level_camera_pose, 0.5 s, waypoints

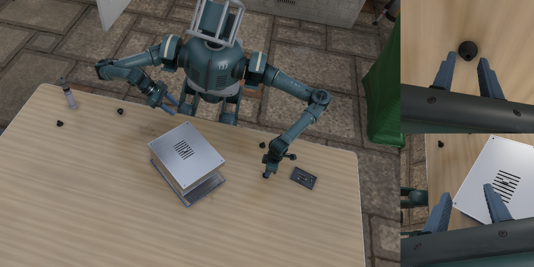R -55 1024 866, 74 65 -19, -24 0 -97, 48. L 397 1286 716, 0 100 0, -23 0 -97, 32. Base. Camera 1332, 5 81 58, 100 -6 0
R486756466574565481476500403048 L599821429500600500477500403032 B500500500

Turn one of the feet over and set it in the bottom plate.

L600825429
